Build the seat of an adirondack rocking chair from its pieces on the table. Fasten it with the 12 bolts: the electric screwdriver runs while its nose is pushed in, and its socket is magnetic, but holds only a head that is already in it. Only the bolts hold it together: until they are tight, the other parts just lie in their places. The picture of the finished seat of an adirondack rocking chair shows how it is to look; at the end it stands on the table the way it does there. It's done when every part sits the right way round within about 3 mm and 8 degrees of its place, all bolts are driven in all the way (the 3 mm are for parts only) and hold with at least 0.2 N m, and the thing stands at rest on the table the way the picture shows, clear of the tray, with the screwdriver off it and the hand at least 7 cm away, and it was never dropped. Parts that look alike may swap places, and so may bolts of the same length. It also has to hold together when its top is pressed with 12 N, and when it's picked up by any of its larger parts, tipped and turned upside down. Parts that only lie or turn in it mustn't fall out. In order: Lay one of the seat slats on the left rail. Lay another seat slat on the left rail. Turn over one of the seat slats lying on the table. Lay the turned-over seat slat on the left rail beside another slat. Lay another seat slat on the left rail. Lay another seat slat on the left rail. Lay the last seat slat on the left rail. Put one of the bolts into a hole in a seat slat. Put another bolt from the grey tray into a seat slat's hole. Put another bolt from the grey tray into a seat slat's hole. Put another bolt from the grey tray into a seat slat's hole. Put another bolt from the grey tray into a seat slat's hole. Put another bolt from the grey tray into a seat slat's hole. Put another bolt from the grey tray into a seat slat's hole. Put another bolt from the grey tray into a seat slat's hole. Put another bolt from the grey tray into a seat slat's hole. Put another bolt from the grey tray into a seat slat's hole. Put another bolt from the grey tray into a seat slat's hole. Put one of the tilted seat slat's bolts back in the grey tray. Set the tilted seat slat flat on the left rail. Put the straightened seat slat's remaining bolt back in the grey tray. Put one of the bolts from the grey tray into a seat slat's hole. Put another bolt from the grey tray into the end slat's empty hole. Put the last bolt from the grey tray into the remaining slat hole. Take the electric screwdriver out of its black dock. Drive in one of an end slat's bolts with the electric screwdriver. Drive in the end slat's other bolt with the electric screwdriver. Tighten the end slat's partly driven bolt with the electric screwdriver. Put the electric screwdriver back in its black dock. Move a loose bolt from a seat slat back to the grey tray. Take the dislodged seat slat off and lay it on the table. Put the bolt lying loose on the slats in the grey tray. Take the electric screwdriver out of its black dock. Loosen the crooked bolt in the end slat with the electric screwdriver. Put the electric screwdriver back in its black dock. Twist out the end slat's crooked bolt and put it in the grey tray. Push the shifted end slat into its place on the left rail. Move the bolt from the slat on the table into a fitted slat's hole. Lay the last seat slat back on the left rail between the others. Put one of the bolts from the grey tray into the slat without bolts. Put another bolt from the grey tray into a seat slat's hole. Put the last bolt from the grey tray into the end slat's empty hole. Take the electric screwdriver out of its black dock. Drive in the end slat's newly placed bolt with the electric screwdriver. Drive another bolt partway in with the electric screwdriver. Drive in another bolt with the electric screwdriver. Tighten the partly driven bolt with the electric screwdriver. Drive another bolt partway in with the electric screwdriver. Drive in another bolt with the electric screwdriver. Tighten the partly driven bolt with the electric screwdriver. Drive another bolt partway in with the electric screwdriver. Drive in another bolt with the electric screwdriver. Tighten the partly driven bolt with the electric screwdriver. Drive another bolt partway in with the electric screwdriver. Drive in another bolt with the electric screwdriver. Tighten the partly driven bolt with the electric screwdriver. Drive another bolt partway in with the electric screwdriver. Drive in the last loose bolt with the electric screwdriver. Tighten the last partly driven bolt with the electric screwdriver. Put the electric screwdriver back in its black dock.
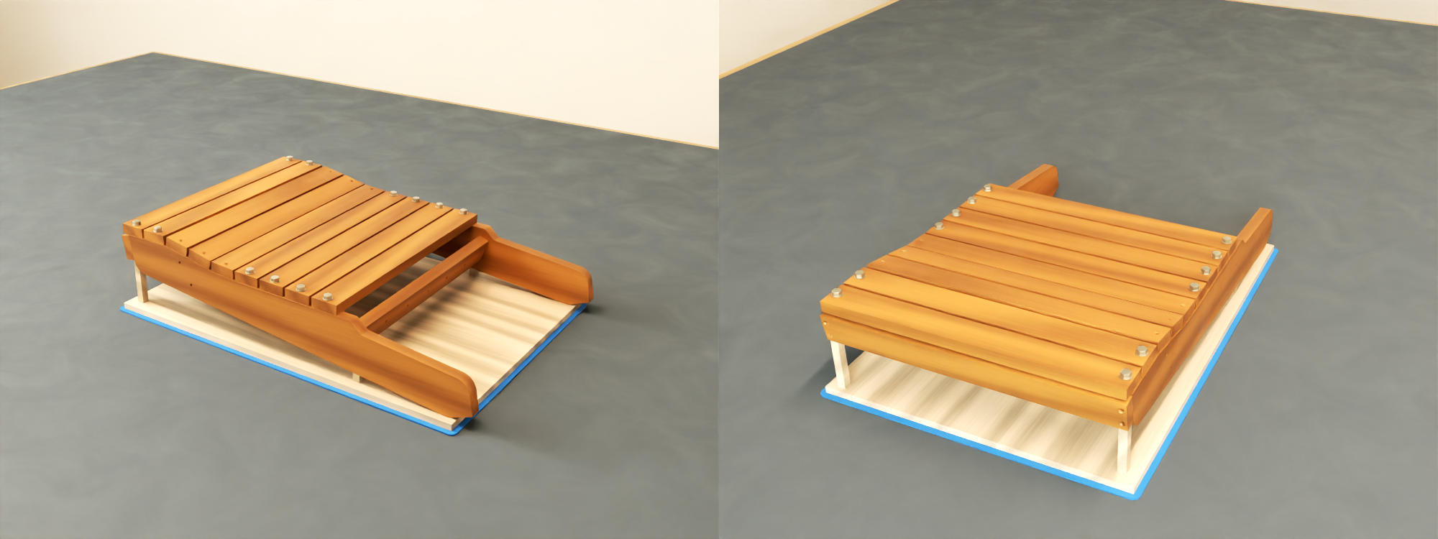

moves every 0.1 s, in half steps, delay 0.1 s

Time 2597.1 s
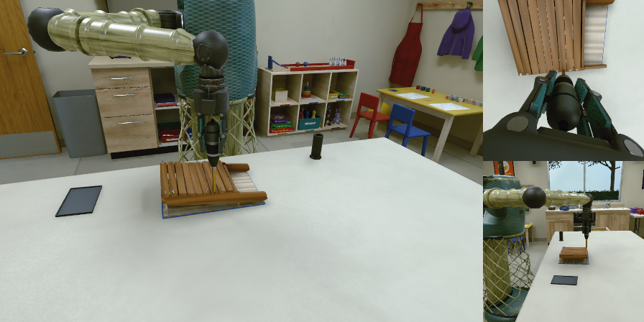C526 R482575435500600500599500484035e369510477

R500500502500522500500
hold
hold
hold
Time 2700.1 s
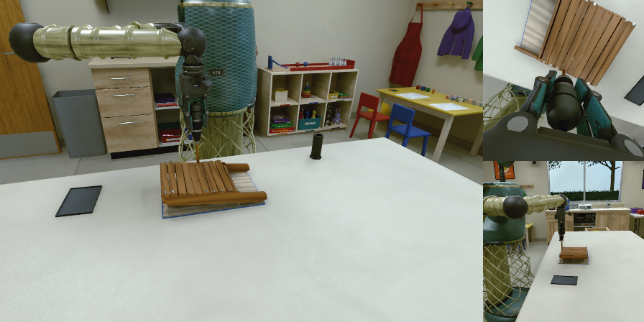C526 R464575479500600500408500461035e345520490

R500500500500602500500e502500498
R500500500500604500500
R500500500500604500500e500500500
R500500500500604500500
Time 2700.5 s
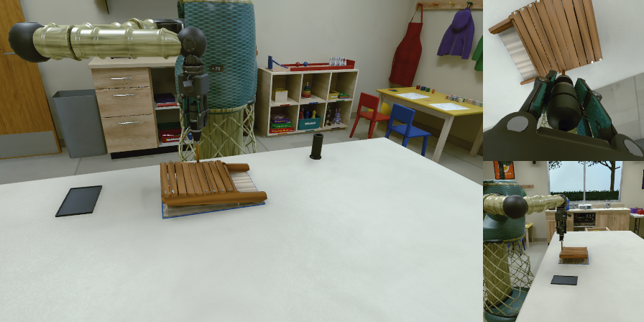C526 R464575479500600500407500536035e345520490

R500500500500602500500e500500500
R500500500500602500500
R500500502500602500500e500502500
R500500502500604500500
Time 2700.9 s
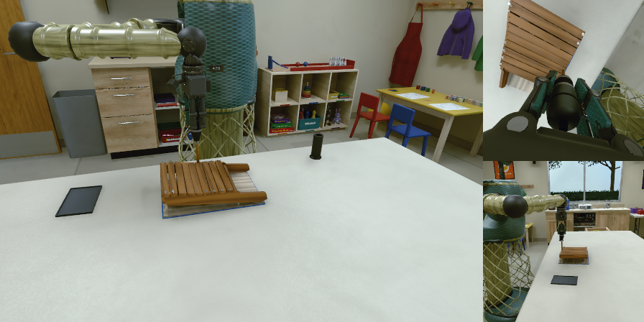C526 R464575479500600500468500595035e344519490

R500500502500602500500e498500500
R500500500500602500500
R500500502500604500500e500500500
R500500502500602500500
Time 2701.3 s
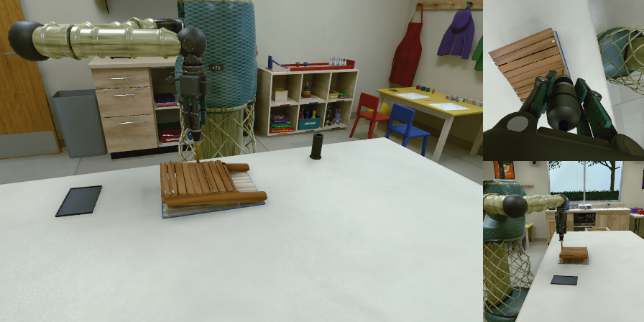C526 R464575480500600500534500594035e344519490

R500500502500602500500e500500500
R500500500500602500500
R500500500500604500500e500500500
R500500500500602500500
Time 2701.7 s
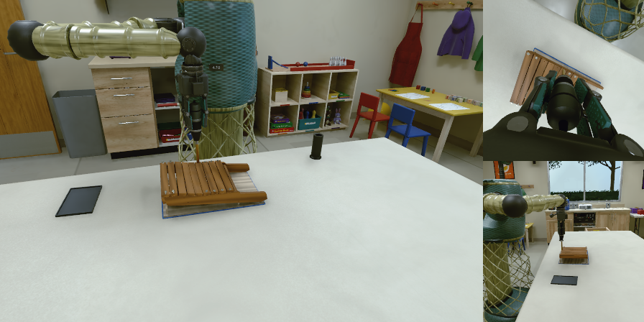C526 R464575480500600500594500535035e344518491

R502500502500602500500e502500500
R502500502500602502500
R502500502500602502500e502500498
R502500502500604500500
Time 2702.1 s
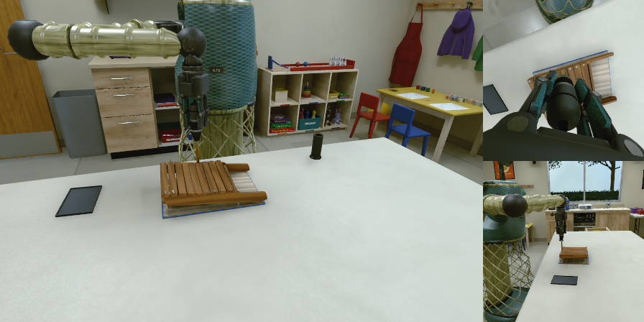C526 R464575480500600500592500460035e344518491

R502500502500594500500
R502500500500574500500e500502500
R500500500502548500500
R500500500500522500500
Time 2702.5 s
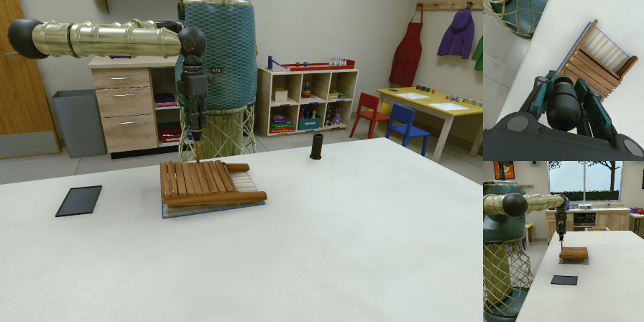C526 R464575480500600500554500416035e344517490

R500500502500506500500
hold
hold
hold
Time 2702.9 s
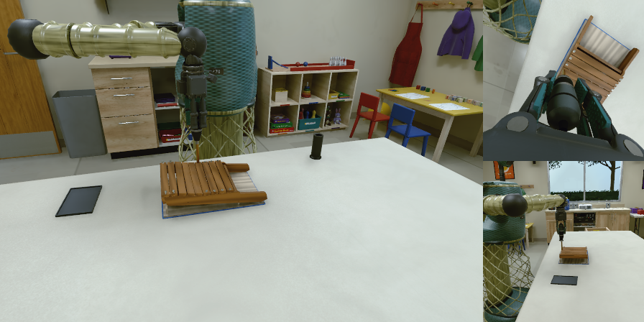C526 R464575480500600500546500411035e344518491

R500500500
hold
hold
hold
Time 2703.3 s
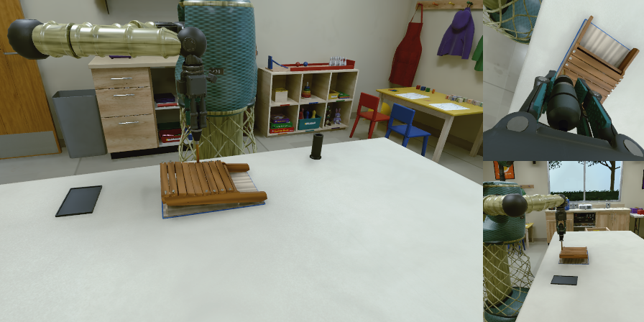C526 R464575480500600500546500411035e344518491

hold
hold
hold
hold
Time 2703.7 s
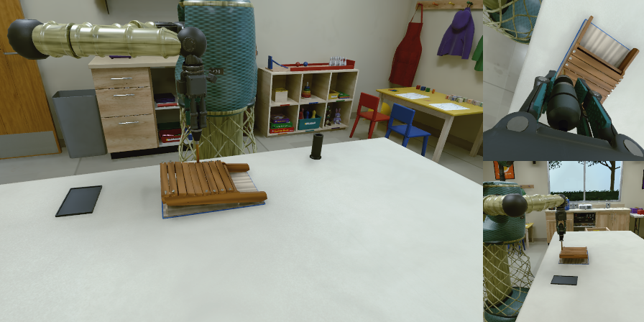C526 R464575480500600500546500411035e344518491

hold
hold
hold
R500498500500498500500
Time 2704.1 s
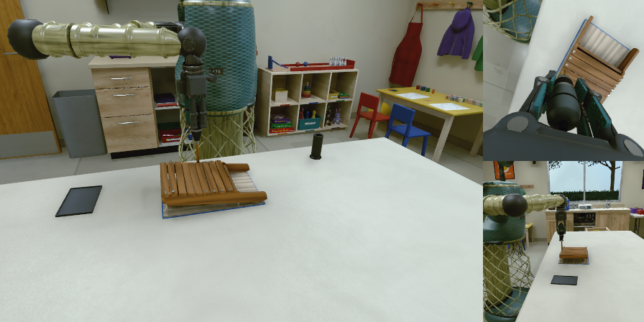C526 R464575480500600500546500411035e344518491

R500496500500494500500
R500490500
R502486500
hold
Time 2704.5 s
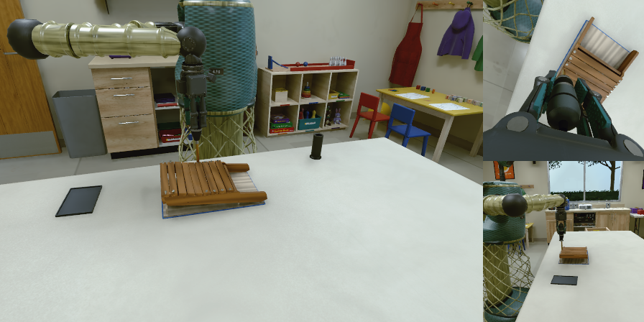C526 R464575480500600500548500412035e344518491

hold
hold
hold
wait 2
R500498502500494500500
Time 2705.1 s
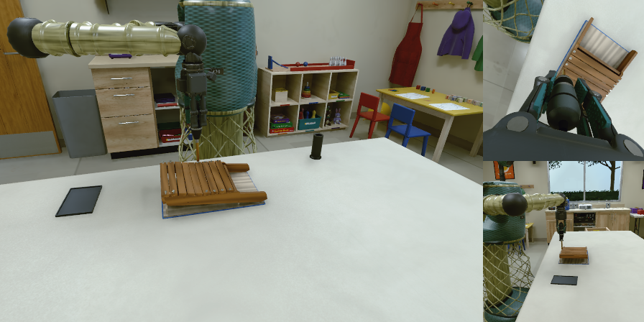C526 R464574480500600500548500412035e344517491

R500498502500474500500
R500498502500448500500e500504500
R500496500500424500500
R500498500500406500500e500506500
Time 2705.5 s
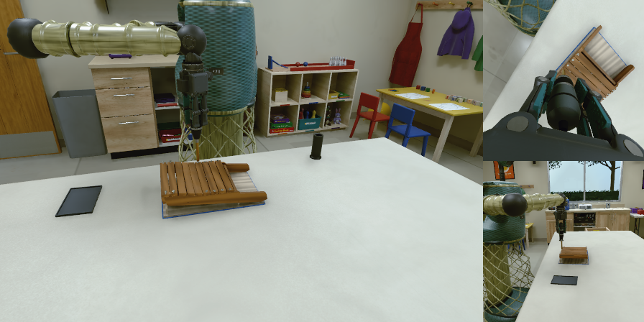C526 R464574480500600500570500429035e344517491

R500496500500400500500
R500498500500398500500e500506500
R500496500500398500500
R500498500500398500500e500506500
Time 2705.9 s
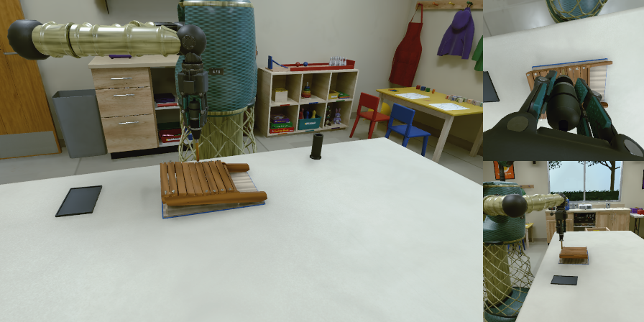C526 R464574480500600500600500496035e344518491

R500496500500398500500
R500498500500398500500e502506498
R500496500500398500500
R500498500500398500500e502506500
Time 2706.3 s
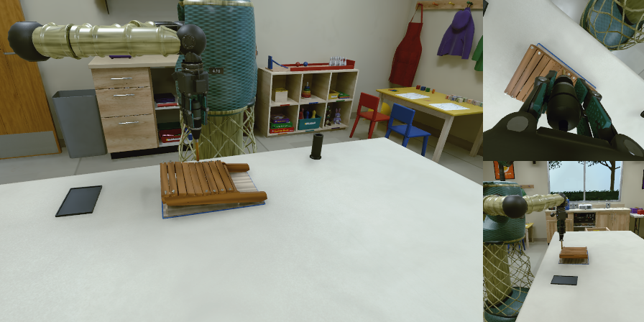C526 R464573480500600500581500559035e344519491

R500500500500398500500
R500496498500398500500e502506498
R502494498500398500500
R504500502500396500500e504504498
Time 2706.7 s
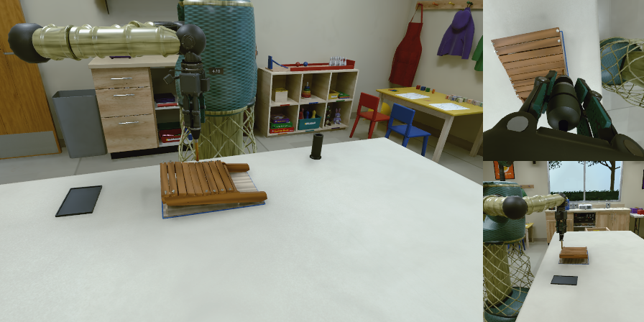C526 R464573479500600500509500600035e344520491

R502502502500396500500
R502498500500398500500e502506498
R502496500500398500500
R502496502500398500500e502504498
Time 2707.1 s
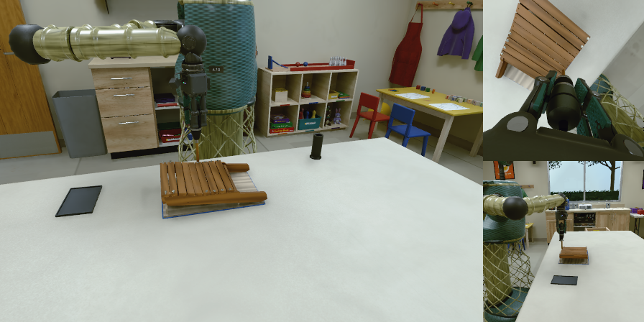C526 R464574479500600500437500577035e344521490

R502496502500398500500
R500498502500398502500e502506498
R500498500500398500500
R502498502500398500500e500504500
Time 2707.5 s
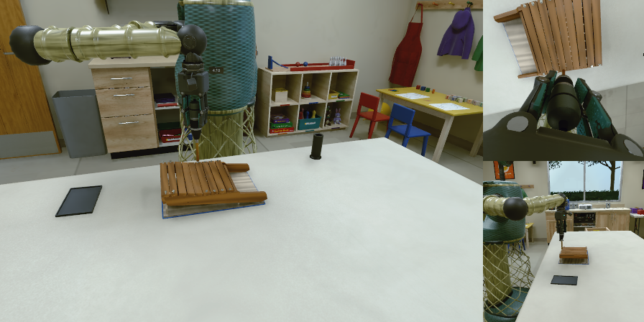C526 R464574479500600500401500512035e345522490

R502496502500398500500
R500498502500398500500e502504500
R500498500500400500500
R500498502500418500500
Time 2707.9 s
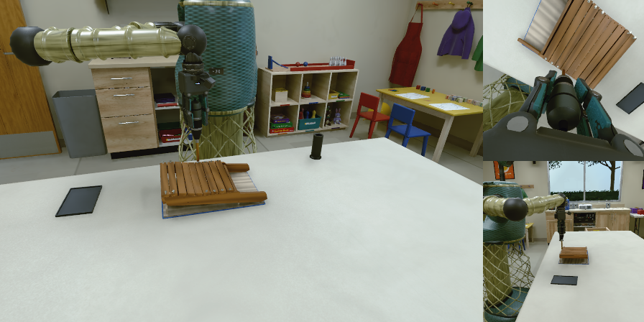C526 R464574480500600500420500440035e345523490

R502496502500440500500e502502500
R502498502500468500500
R500500500500488500500
R500498498
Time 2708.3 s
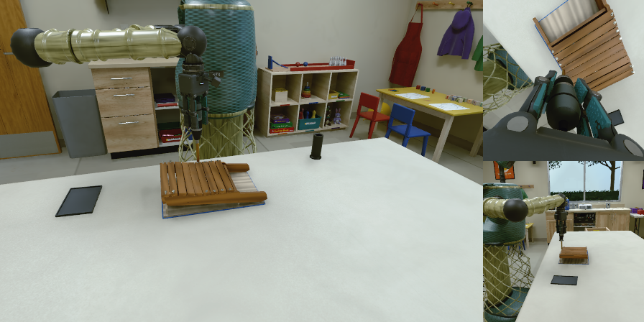C526 R464574480500600500447500415035e345524490

R500504502
hold
R498500502
R498498500
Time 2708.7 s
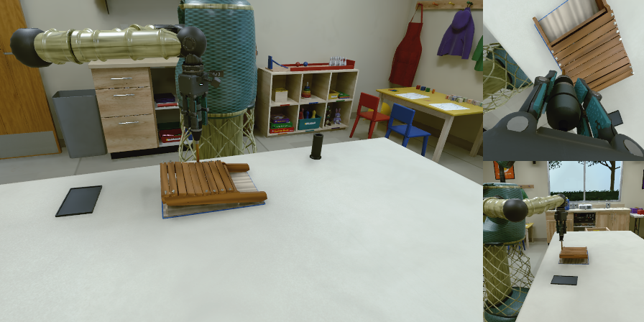C526 R464575480501600500448500415035e344524490

R500498498
R502496496
R504496498
R504496502
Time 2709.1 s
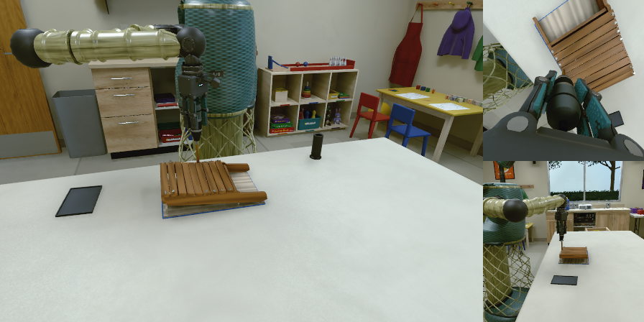C526 R464575479501600501448501415035e344524491

R504496504
R504496504
R502496504
R500496504
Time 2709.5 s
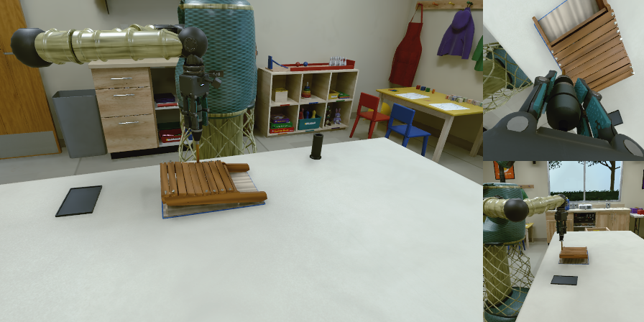C526 R465575480500600500448499415035e345523490

R498498502
R498498500
R500498498502500500500
hold
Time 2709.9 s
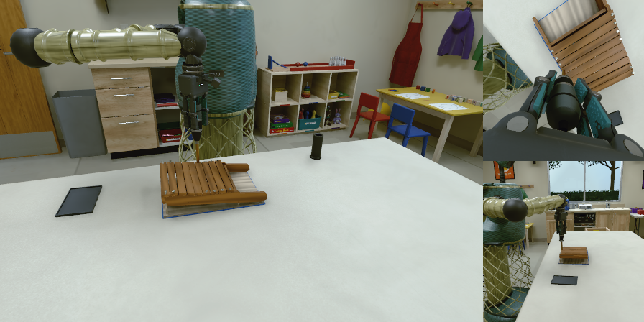C526 R464575480501600499448500415035e344523490

R502500500
hold
R500500502500504500500
R500500500500522500500
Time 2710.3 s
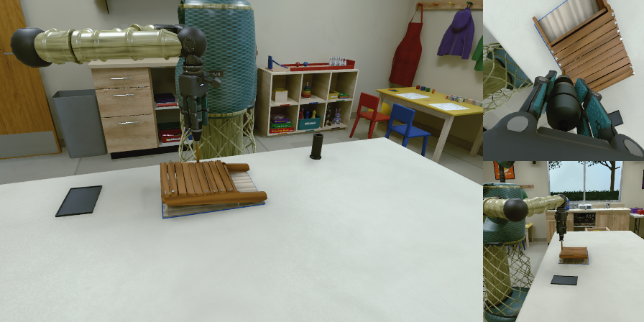C526 R464575480500600500448500415035e345523490

R500500500500546500500e500504500
R502500500500572500500
R500500500500592500500e502500498
R500500500500600500500
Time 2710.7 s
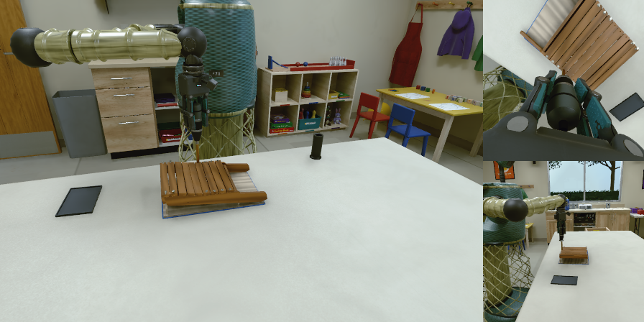C526 R464575480500600500418500443035e345523490

R500500500500602500500e500500500
R500500500500602500500
R500500500500604500500e502500500
R500500500500604500500
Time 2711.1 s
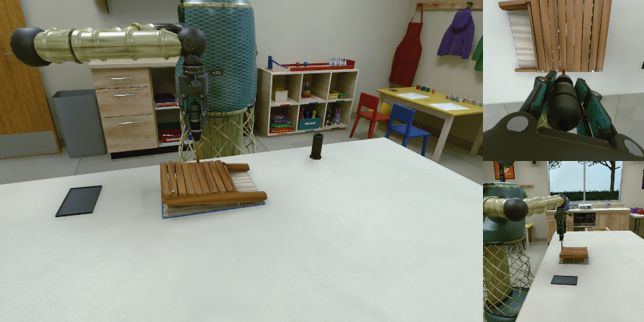C526 R464575479500600500401500516035e345523490

R500500500500602500500e500500500
R500498500500604500500
R500500500500604500500e500500500
R500500500500602500500
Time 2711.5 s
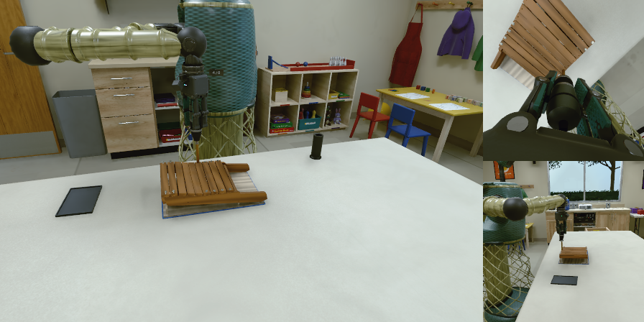C526 R464575479500600500441500581035e344522490

R500500500500602500500e500500500
R500500502500604500500
R500500502500602500500e498500500
R500500502500602500500
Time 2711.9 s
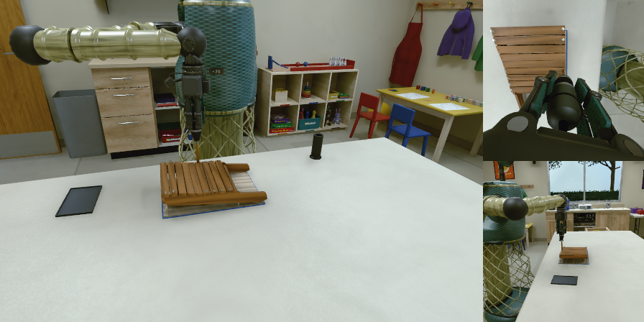C526 R464575480500600500514500599035e344522490

R500500502500602500500e500500500
R500500502500604500500
R500500502500602500500
R500500500502602500500e500500500
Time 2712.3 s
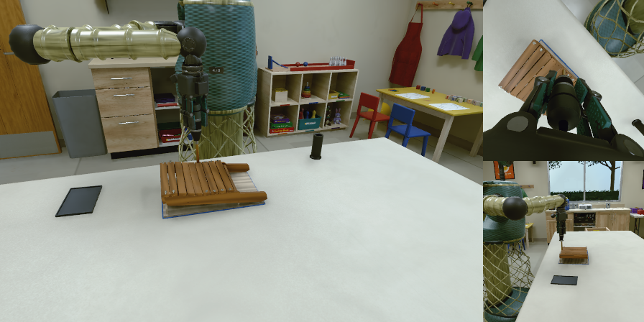C526 R464575480500600500573500569035e344521491

R502500502500602500500
R502500502500604500500e502500500
R502500502500604500500
R500500502500602500500e500500500
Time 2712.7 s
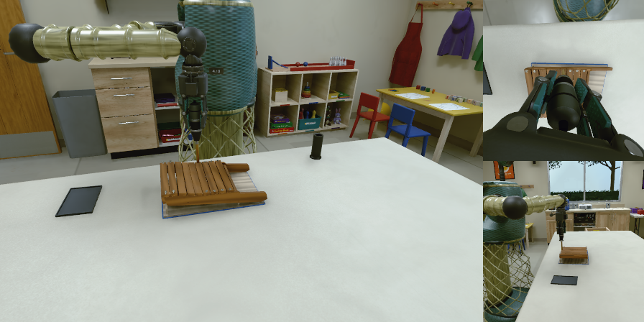C526 R464575480500600500600500499035e344520490

R500500500500602500500
R502500500500602500500e500498500
R502500500502588500500
R502500500500566500500
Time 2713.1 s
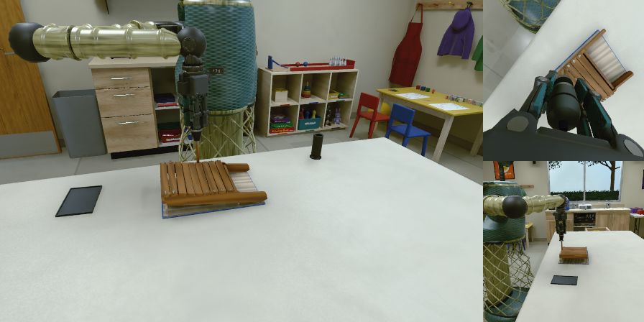C526 R464575480500600500565500424035e344520491

R500498502500538500500
R502500502
hold
hold
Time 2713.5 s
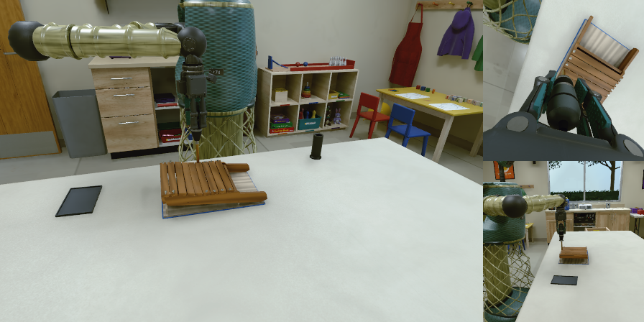C526 R464575480500600500546500411035e344519491

hold
hold
hold
hold
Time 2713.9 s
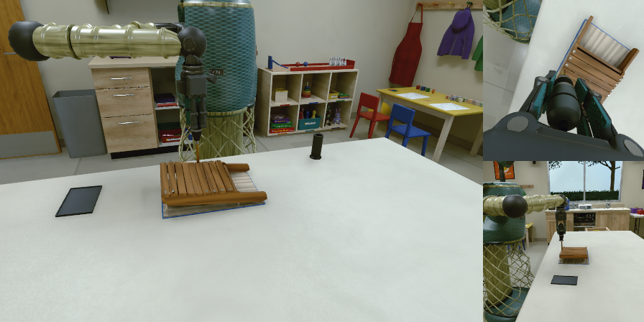C526 R464575480500600500546500411035e344519491

hold
hold
hold
hold
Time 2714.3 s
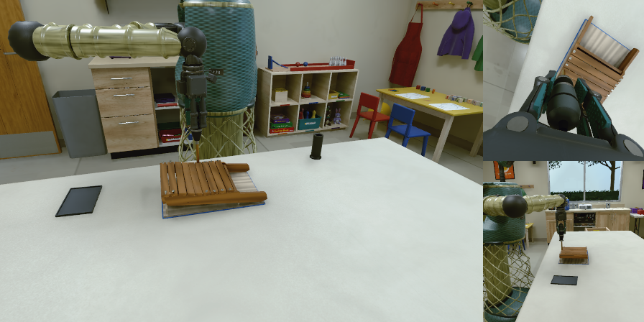C526 R464575480500600500546500411035e344519491

hold
hold
hold
hold
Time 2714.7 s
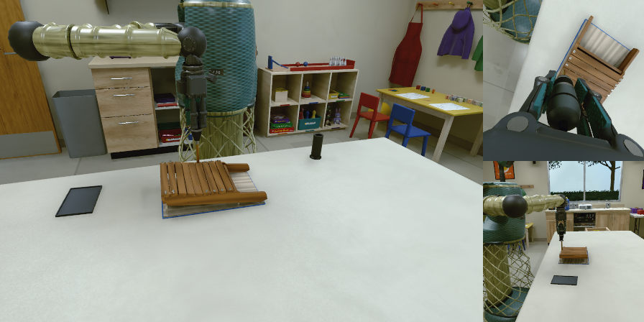C526 R464575480500600500546500411035e344519490

hold
R500500500
R500498500500496500500
R500494500
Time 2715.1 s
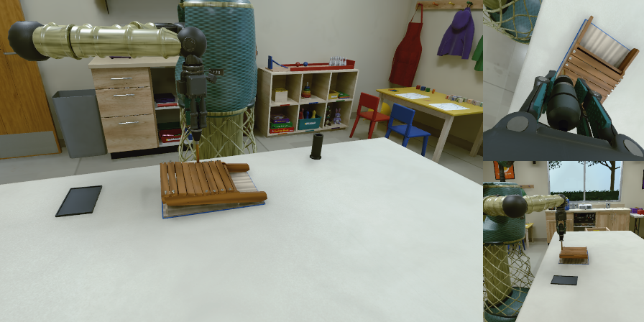C526 R464575480500600500546500411035e344519491

R500488500
R502486502500498500500e502502498
hold
R500498500
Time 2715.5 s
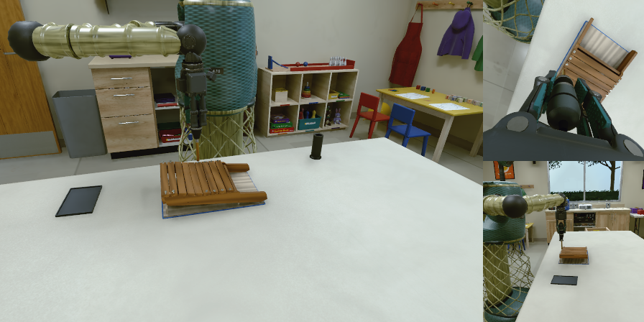C526 R464573480501600500548500412035e344519491

hold
R500496500
hold
hold
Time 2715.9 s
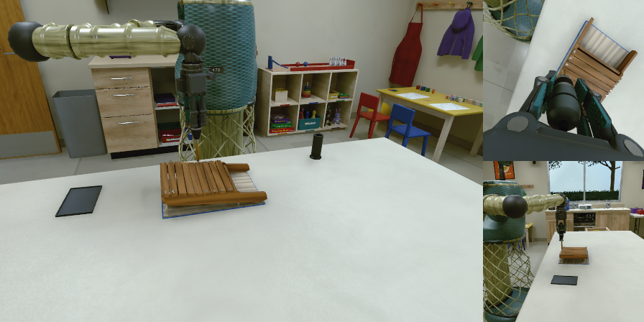C526 R464574480500600500548500412035e344519491

hold
hold
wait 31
R500496500500498500500
R504486494500488500500
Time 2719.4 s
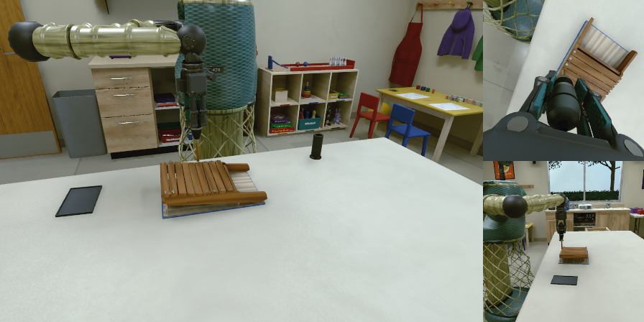C526 R464574480500600500548500412035e344519490

R505476486500474500500
R509480481500456500500
R509490479500442500500e512502493
R509496477500436500500
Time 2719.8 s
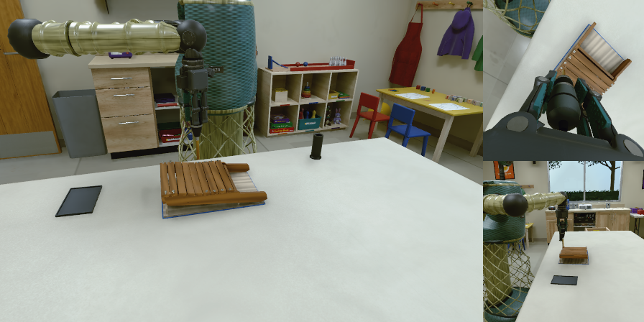C526 R465571477500600500564500423035e345517490

R509496477500434500500
R509496479498434500500e510502493
R509498481498432500500
R507498480500432500500
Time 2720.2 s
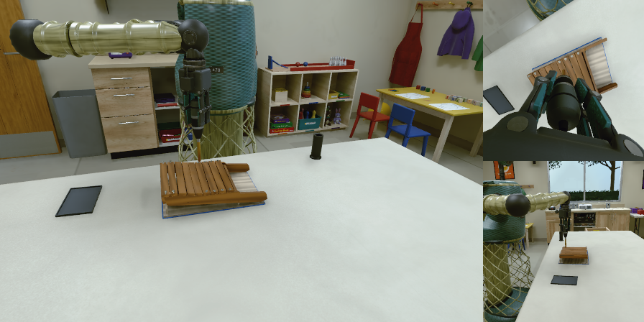C526 R467570472500600500593500462035e348518488

R507498480500434500500e508506496
R509496479500434500500
R509496479500434500500
R509494479500434500500e510500493
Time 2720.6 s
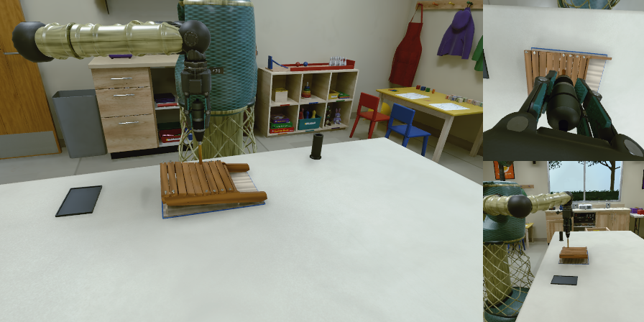C526 R468571468500600500599500512035e350519487

R509500481500434500500
R507500480498434500500
R507500480500434500500e508506496
R509494479500434500500
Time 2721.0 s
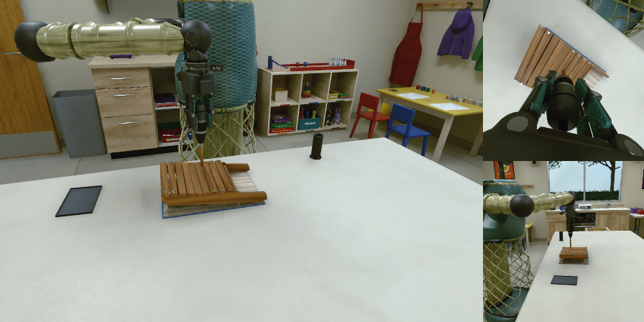C526 R470571463500600500581500558035e352519486

R509496479500432500500
R509494479498432500500e510500495
R509498479500434500500
R509496477500434500500
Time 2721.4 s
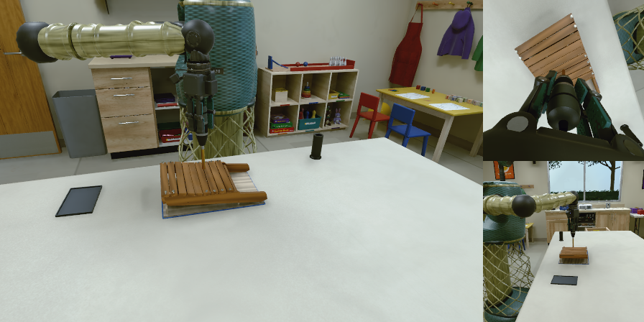C526 R472570459500600500543500591035e354520484

R509494477500434500500
R509500481500434500500
R509498481500434500500e510508493
R507498480500434500500
